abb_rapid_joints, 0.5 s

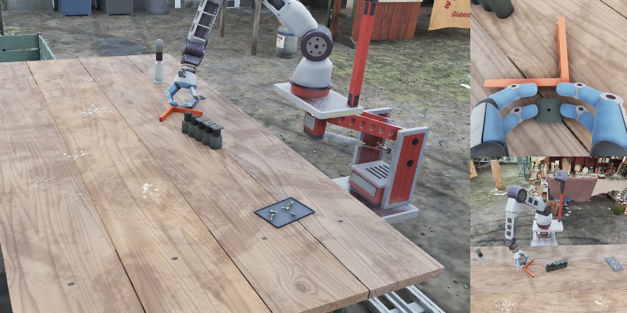R joints 35 46 115 68 35 -56, 787 -181 770, 35 41 -84, 76 -65 0, 26, tips 18 -23 129, 18 19 129, -18 25 130, -18 -25 130. Torso joints 380. Base. Camera 1541 1688 1544, -43 -79 -44, -89 45 7
MoveAbsJ [34.9,46.4,114.7,67.5,35.5,-56.4], vmax, fine, tool0;
g_MoveTo 25.7;
Set_thumb [18.4,-23.0,129.5];
Set_index [18.4,18.8,128.6];
Set_middle [-18.4,24.9,129.7];
Set_ring [-18.4,-24.8,129.7];
Set_torso [380.0];
Set_base [0.0,0.0,0.0];

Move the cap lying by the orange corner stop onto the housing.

MoveAbsJ [30.8,44.3,114.1,51.1,27.4,-37.4], vmax, fine, tool0;
g_MoveTo 25.0;
Set_thumb [18.4,-23.0,129.3];
Set_index [18.4,18.2,128.4];
Set_middle [-18.4,19.8,128.6];
Set_ring [-18.4,-20.0,128.3];
Set_base [0.0,-0.2,0.0];
